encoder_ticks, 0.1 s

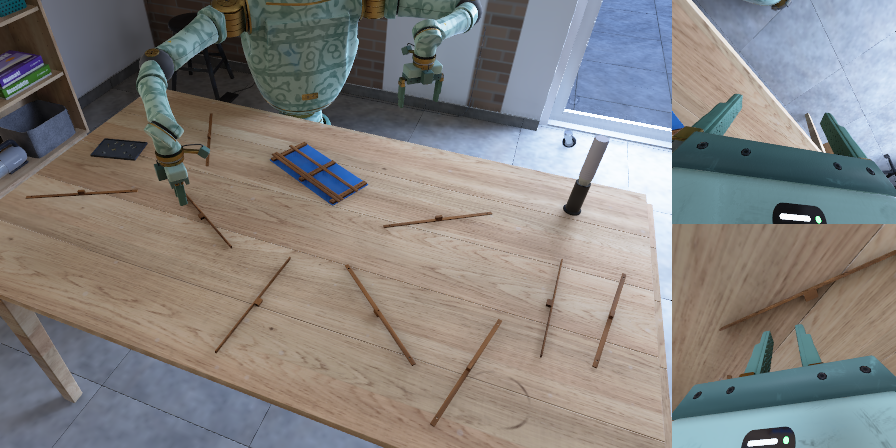R joints 91 55 -82 59 116 -101 116, 594 -487 53, 1 0 -100, 99 16 0, 32. L joints 97 64 -81 124 128 -116 97, 438 280 133, 0 0 -100, 0 100 0, 110. Torso joints 217. Base. Camera 1740 -422 948, -70 23 -68, 31 95 1
3086,2670,1111,2719,3372,899,3368,32,3156,2780,1125,3454,3503,732,3157,110,217,0,0,2048

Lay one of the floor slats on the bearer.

3086,2669,1110,2720,3372,899,3370,32,3155,2781,1125,3452,3502,733,3154,110,217,-13,-40,2100
